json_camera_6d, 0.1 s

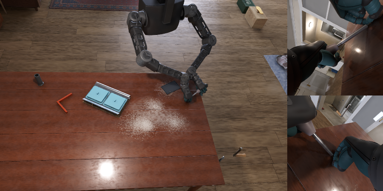R 358 42 1781, -7 60 80, 44 74 -51, 0, tips 17 41 106, 20 50 107, 7 45 63, -10 43 56. L 511 -11 1800, 53 73 44, -17 -42 89, 0, tips 36 -62 103, 20 -35 72, 6 -34 71, -9 -30 65. Base. Camera 1419, 8 -59 -80
{"right": {"position": [0.358, 0.042, 1.781], "rotation": [0.897, -0.311, 0.316, 0.437, 0.740, -0.512], "gripper": 0.000, "thumb": [0.017, 0.041, 0.106], "index": [0.020, 0.050, 0.107], "middle": [0.007, 0.045, 0.063], "ring": [-0.010, 0.043, 0.056]}, "left": {"position": [0.511, -0.011, 1.800], "rotation": [-0.831, 0.548, 0.095, -0.173, -0.416, 0.893], "gripper": 0.000, "thumb": [0.036, -0.062, 0.103], "index": [0.020, -0.035, 0.072], "middle": [0.006, -0.034, 0.071], "ring": [-0.009, -0.030, 0.065]}, "base": [0.000, 0.000, 0.000]}

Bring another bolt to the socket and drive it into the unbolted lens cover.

{"right": {"position": [0.357, 0.042, 1.783], "rotation": [0.897, -0.310, 0.316, 0.436, 0.741, -0.510], "gripper": 0.000, "thumb": [0.021, 0.061, 0.091], "index": [0.023, 0.032, 0.093], "middle": [0.007, 0.046, 0.063], "ring": [-0.010, 0.043, 0.056]}, "left": {"position": [0.510, -0.013, 1.798], "rotation": [-0.832, 0.547, 0.097, -0.172, -0.419, 0.892], "gripper": 0.000, "thumb": [0.034, -0.064, 0.102], "index": [0.021, -0.044, 0.057], "middle": [0.005, -0.045, 0.061], "ring": [-0.010, -0.040, 0.052]}, "base": [0.000, 0.000, 0.000]}
